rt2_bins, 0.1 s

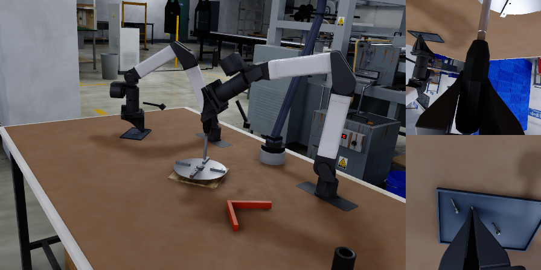R 301 -511 15, -1 0 -100, 45 89 -1, 1. L 293 -57 188, 45 -66 -60, 83 56 1, 29. Camera 1032 922 531, -57 -76 -31, -81 58 6

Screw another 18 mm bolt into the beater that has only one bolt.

0 126 129 131 129 129 139 255 128 128 128 128 128 128 194
